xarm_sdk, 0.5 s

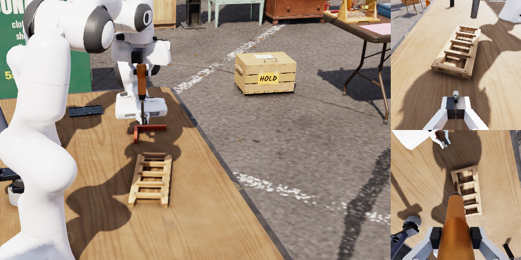R 417 151 351, 0 -1 -100, 87 -49 1, 34. L 444 267 110, 0 -93 -37, -100 -1 2, 2. Camera 111 -1511 940, 26 86 -43, 96 -28 2
right.set_servo_cartesian([417.1, 150.7, 351.1, 179.6, 0.4, 60.4])
right.set_gripper_position(366)
left.set_servo_cartesian([443.7, 267.0, 110.0, 177.5, -68.6, -87.4])
left.set_gripper_position(18)

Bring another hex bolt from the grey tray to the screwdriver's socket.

right.set_servo_cartesian([416.7, 153.6, 344.7, 180.3, -0.3, 60.4])
right.set_gripper_position(0)
left.set_servo_cartesian([415.5, 175.8, 120.8, 178.6, -81.4, -88.6])
left.set_gripper_position(0)
